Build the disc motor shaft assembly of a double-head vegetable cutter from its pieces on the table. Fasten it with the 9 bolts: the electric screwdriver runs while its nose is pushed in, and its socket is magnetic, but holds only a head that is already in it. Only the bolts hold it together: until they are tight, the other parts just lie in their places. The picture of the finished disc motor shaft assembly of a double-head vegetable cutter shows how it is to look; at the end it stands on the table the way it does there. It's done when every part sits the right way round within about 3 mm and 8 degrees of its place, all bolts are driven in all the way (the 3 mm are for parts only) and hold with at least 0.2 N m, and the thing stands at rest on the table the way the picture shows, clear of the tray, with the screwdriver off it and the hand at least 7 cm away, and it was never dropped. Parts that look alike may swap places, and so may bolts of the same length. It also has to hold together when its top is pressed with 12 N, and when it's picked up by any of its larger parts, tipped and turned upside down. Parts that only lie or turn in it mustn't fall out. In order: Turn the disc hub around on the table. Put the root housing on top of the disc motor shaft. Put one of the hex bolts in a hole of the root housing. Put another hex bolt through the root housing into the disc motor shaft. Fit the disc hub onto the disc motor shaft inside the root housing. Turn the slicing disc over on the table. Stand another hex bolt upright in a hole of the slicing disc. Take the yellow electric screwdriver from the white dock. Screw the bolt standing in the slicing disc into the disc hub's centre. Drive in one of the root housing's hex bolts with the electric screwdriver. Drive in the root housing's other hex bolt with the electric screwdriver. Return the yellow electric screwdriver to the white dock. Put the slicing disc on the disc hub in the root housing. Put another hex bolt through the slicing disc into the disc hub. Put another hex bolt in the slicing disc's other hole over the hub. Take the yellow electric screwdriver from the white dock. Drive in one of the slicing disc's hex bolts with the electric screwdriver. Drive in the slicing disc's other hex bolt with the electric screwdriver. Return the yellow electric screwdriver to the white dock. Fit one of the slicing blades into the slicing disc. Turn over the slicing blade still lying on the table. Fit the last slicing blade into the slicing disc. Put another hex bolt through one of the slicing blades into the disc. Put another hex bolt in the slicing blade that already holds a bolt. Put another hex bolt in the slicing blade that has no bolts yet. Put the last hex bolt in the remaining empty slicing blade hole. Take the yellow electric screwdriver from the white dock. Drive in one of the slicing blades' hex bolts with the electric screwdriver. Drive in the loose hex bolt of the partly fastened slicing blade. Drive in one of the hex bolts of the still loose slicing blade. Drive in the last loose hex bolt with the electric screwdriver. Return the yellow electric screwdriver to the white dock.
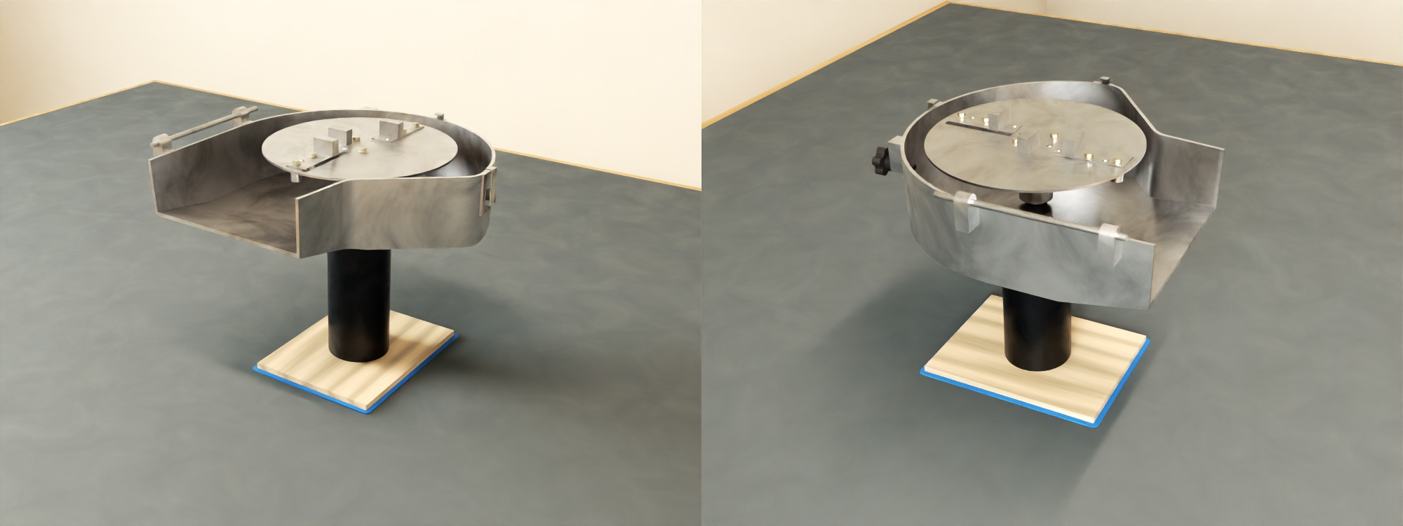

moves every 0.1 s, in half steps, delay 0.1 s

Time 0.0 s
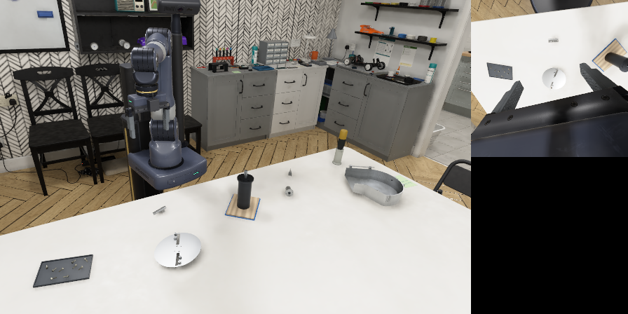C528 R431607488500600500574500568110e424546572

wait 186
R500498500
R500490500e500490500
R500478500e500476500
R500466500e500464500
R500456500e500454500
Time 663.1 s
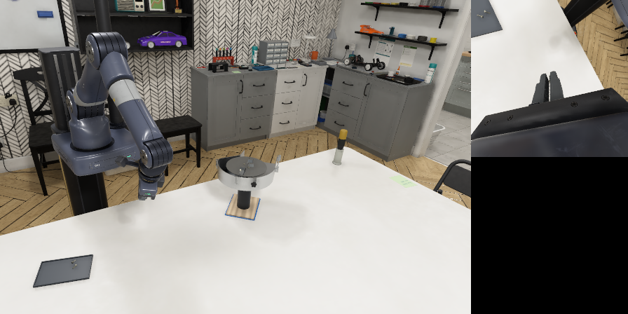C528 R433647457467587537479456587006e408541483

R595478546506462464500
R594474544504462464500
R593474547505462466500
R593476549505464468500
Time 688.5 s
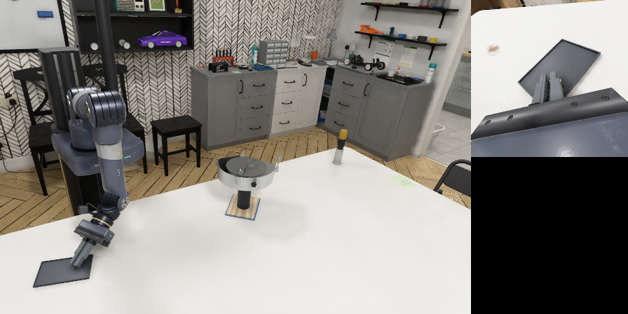C528 R384691424466550420408499539006e409578461

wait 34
R498492502
R498472502500502498500
R503450505499506494500
R514432515498512490500
R526424525495518487500
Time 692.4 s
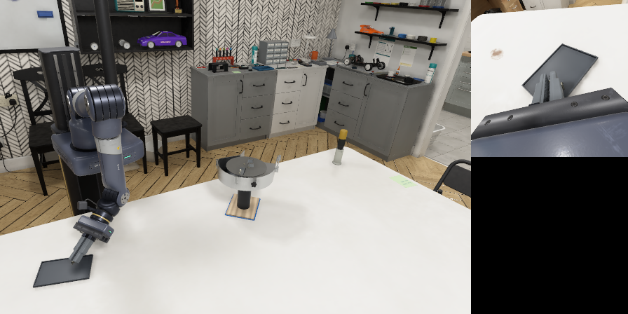C528 R384685424466550421409501540006e409572463

R543424535494522483500
R555432545495526479500
R567442553494530475500
R570452554494532475500
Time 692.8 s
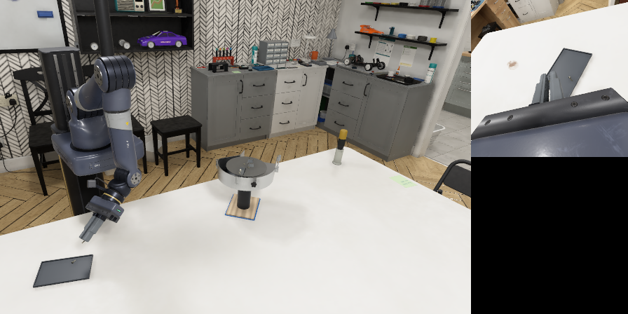C528 R393669431460552425417514554006e415554477

R574458557494534473500
R575462559491536471500
R572468557491538469500
R572470557493540467500
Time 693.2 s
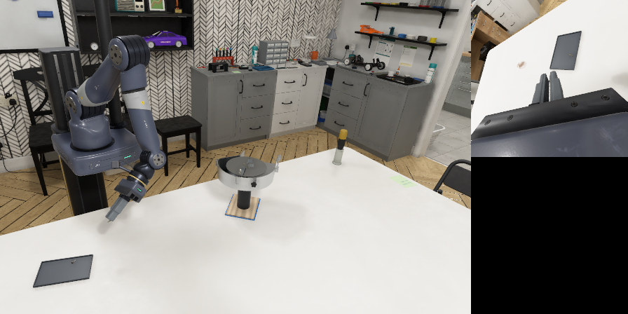C528 R409659444453557433438533571006e420544494

R575470559492544465500
R575472559492544465500
R579474558492544465500
R579476560490544465500
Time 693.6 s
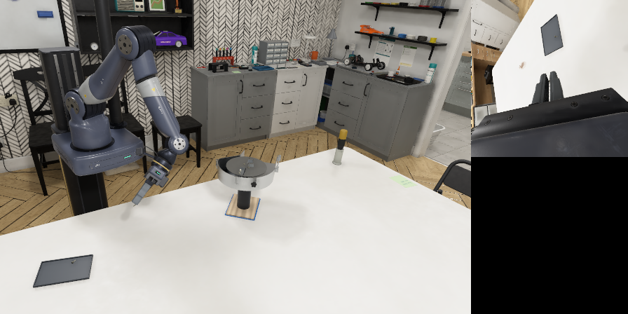C528 R426653457450566444474550583006e422538506

R582478562490546463500
R582478564491546461500
R580478562491546461500
R580478562490546463500
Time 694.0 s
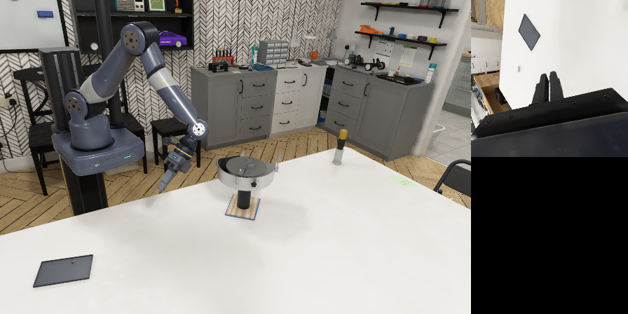C528 R444648471453576456517557581006e423536513

R579480558490546463500
R581480560492546463500
R583480559492544463500
R581482558492542465500
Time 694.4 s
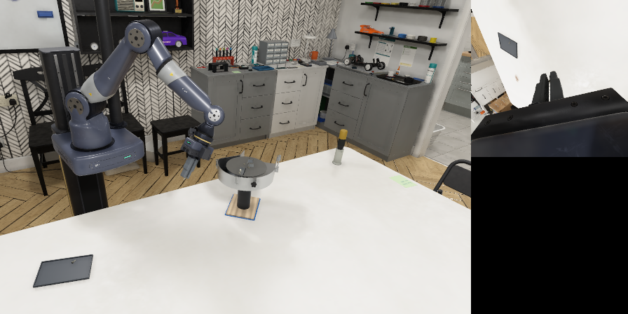C528 R462643484462586465558552563006e424536520

R581480558492542465500
R580478556493540467500
R580480556493538469500
R583482557491536469500
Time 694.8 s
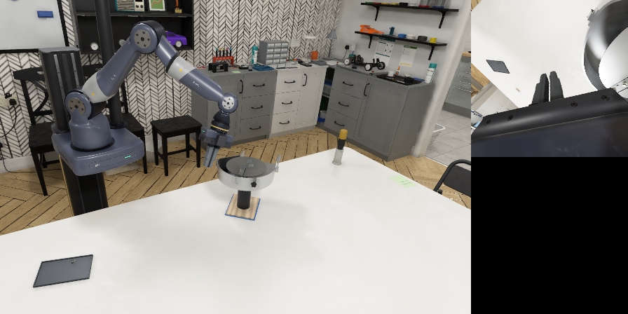C528 R480639497475592469586536537006e427537525

R583484557491534471500
R585484561494532473500
R585486559494528475500
R583488559495526477500
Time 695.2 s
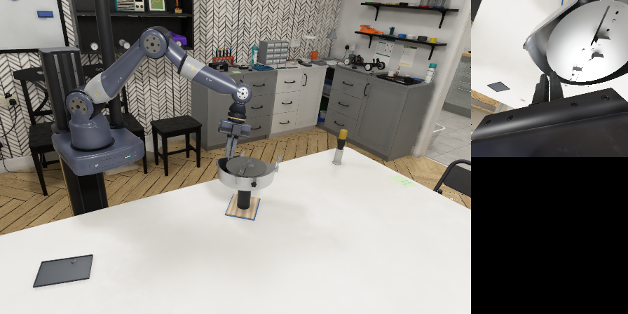C528 R499635510487594469598518511006e432542532

R573496553496522480500
R561504544496518484500
R542516530497512488500
R524526517498506492500
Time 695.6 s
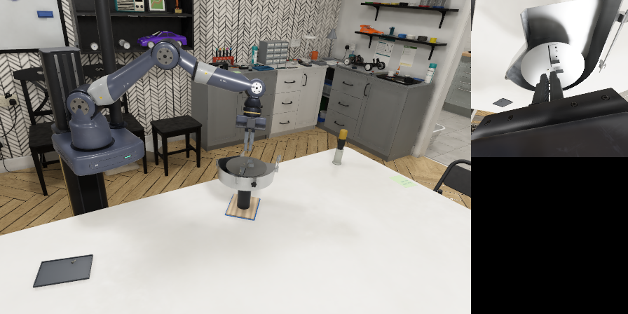C528 R516635522495594467600503493006e439553538

R510534506
R502532502
R498518498500500500500
hold
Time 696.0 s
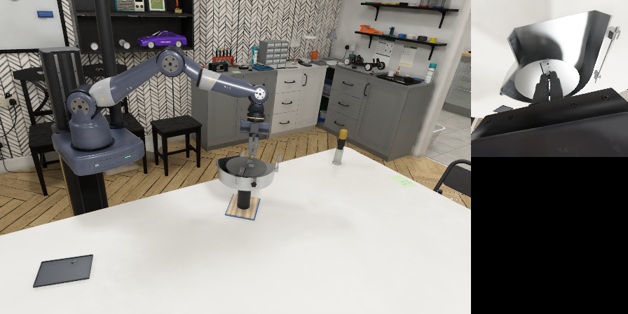C528 R520642524497594467600500490006e442558539

hold
hold
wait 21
R498502500
R498506500
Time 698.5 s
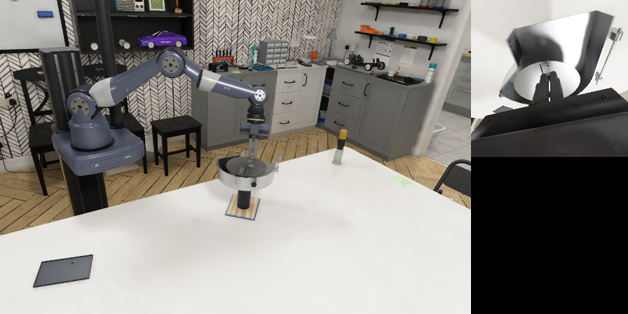C528 R520642524497594467600500490006e442559539

R498508500
hold
R498502500
hold
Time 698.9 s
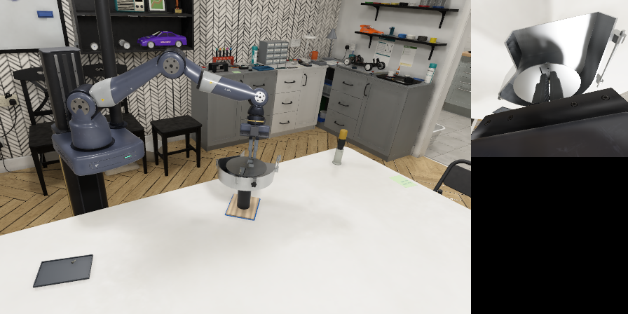C528 R520644524497594467600500490006e442560539

R496500501
R496500499
R498500500
hold
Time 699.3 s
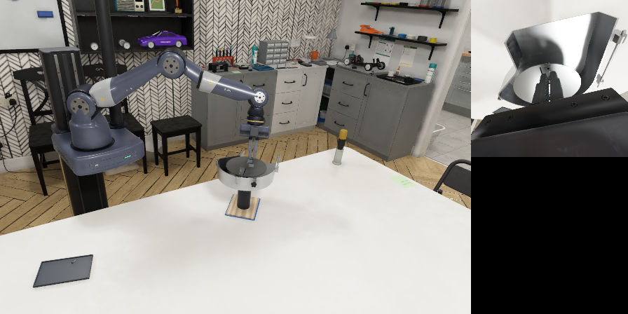C528 R520644524497594467600500490006e442560539

R498500500
hold
R498500500
R500500500
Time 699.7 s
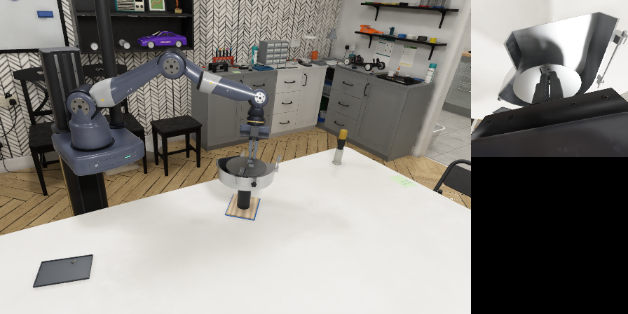C528 R520644524497594466600500490006e443560539

R500502500
R498502500
hold
hold
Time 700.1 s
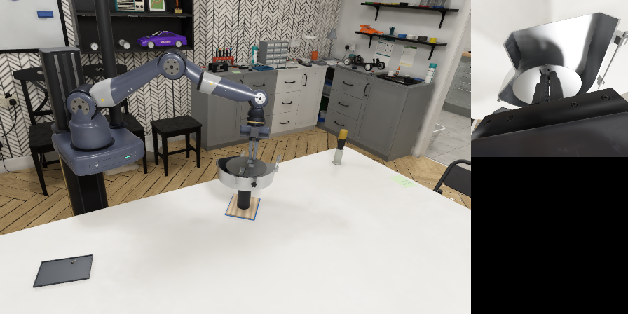C528 R520645524497594466600500490006e443561539

hold
hold
hold
hold
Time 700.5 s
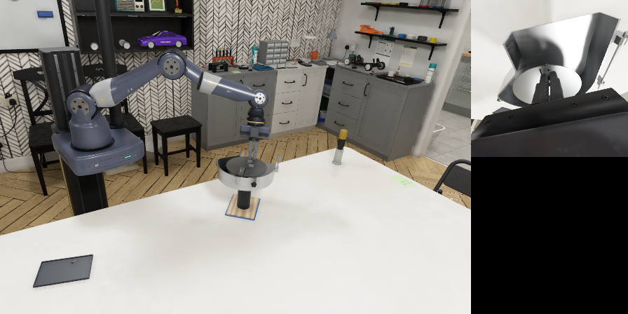C528 R520645524497594466600500490006e443560539

hold
hold
hold
hold
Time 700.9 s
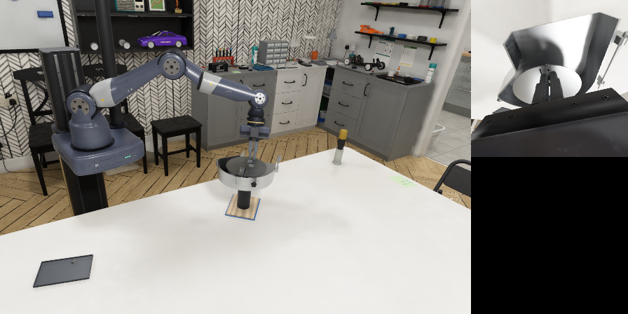C528 R520645524497594466600500490006e443560539

hold
hold
hold
hold
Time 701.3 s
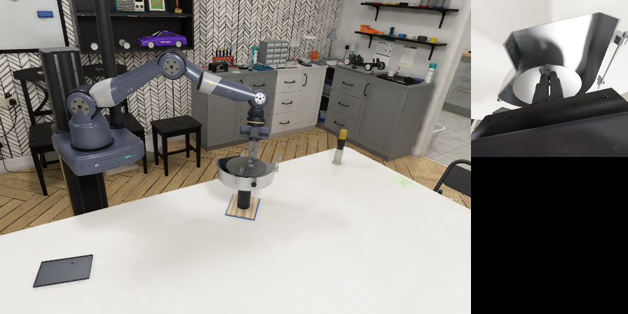C528 R520645524497594466600500490006e443560539

hold
hold
hold
hold
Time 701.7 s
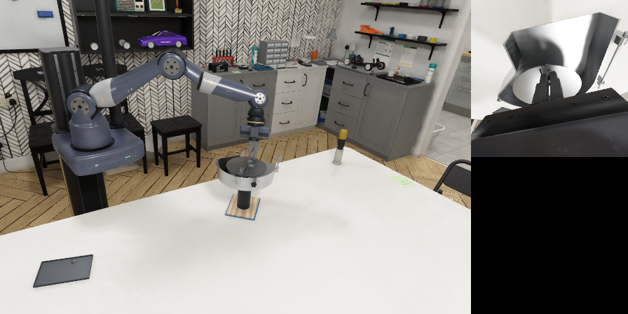C528 R520645524497594466600500490006e443560539

hold
hold
hold
hold
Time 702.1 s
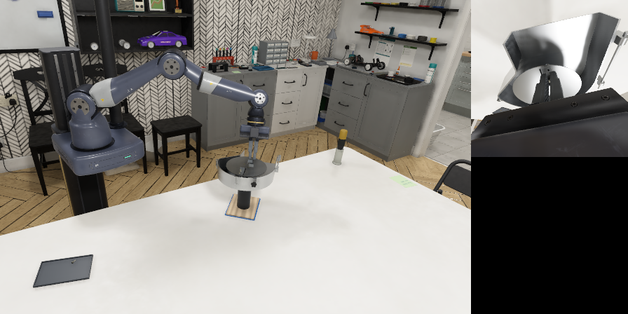C528 R520645524497594466600500490006e443560539

hold
hold
hold
hold
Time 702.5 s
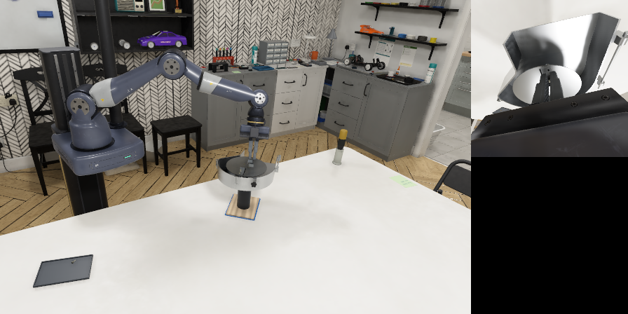C528 R520645524497594466600500490006e443560539

hold
R498500500500500500514
hold
R498500500500500500504
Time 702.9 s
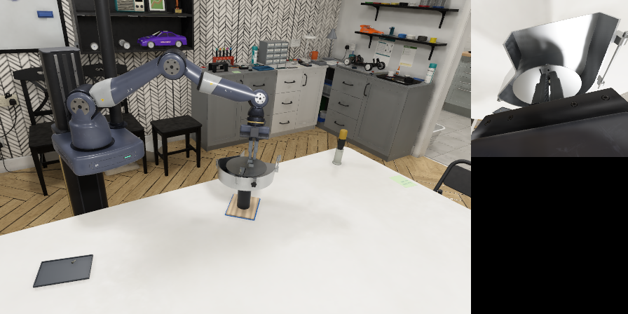C528 R520645524496594466600500490011e443561540

R498500498
hold
hold
hold
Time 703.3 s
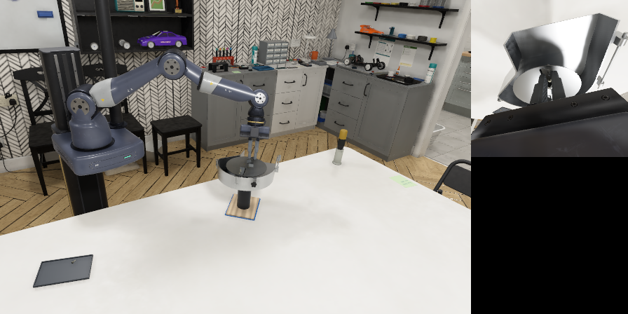C528 R520645525496594466600500490011e443561540

hold
hold
hold
hold
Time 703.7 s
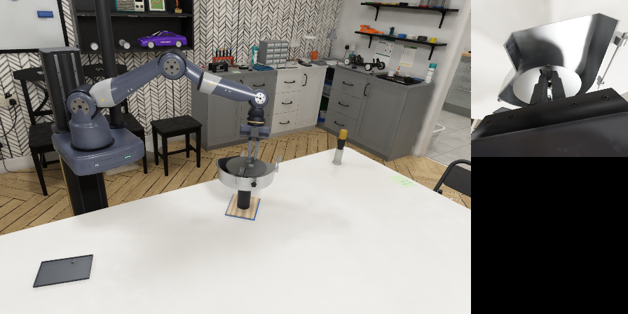C528 R520645525497594466600500490011e443561540

hold
hold
hold
hold
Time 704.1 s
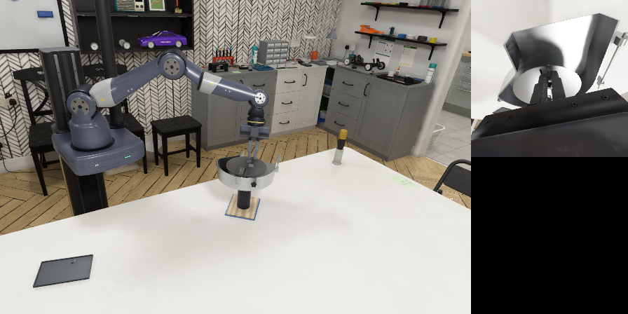C528 R520645524497594466600500490011e443561540

hold
hold
hold
hold
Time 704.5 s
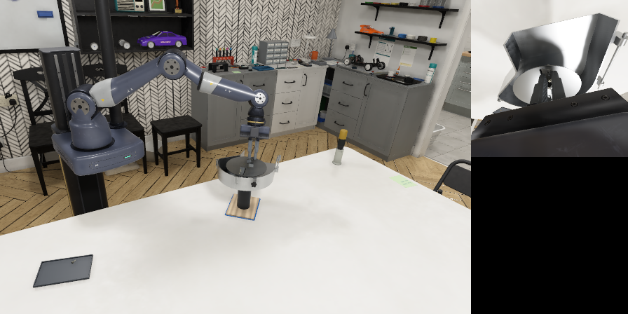C528 R520645524497594466600500490011e443561540

hold
hold
hold
hold
hold
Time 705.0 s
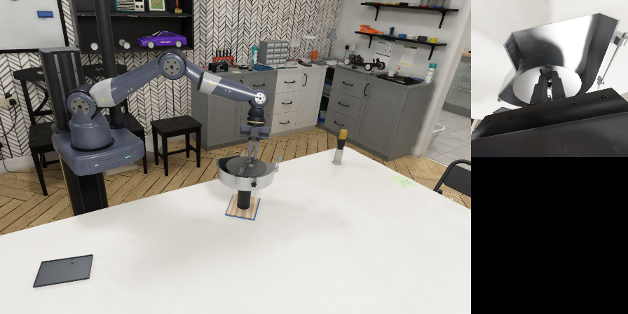C528 R520645524497594466600500490011e443561540

hold
hold
hold
hold
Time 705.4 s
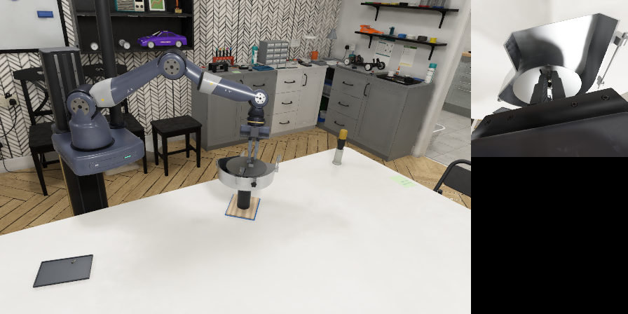C528 R520645524497594466600500490011e443561540

hold
hold
hold
hold
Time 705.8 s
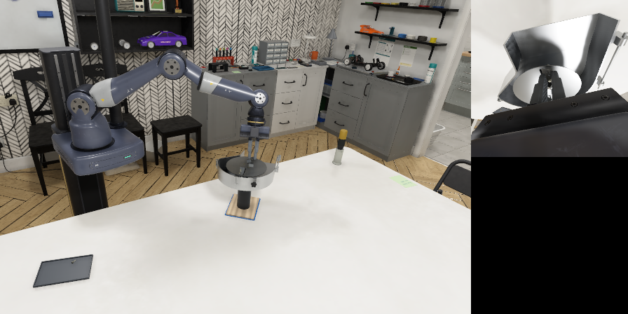C528 R520645524496594466600500490011e443561540

hold
hold
hold
hold
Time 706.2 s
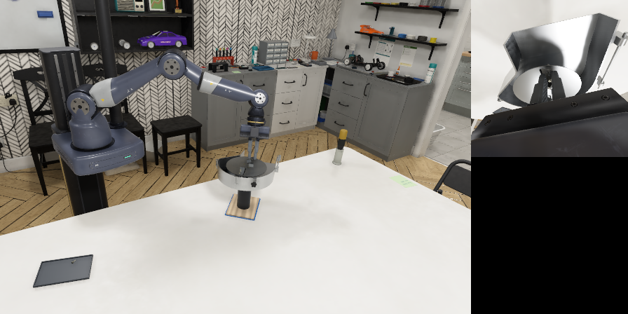C528 R520645524496594466600500490011e443561540

hold
hold
hold
hold
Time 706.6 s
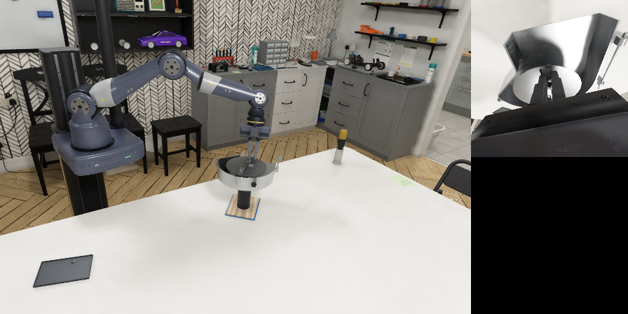C528 R520645524496594466600500490011e443561540

hold
hold
hold
hold
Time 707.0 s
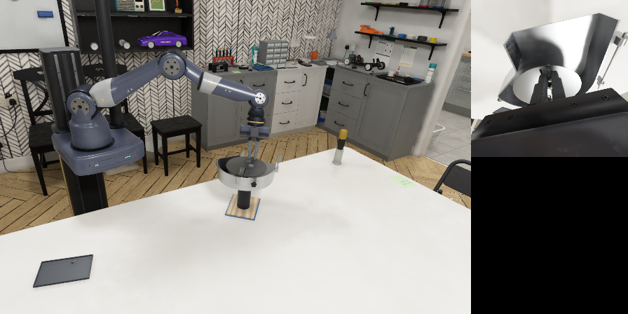C528 R520645524496594466600500490011e443561540

hold
hold
hold
hold
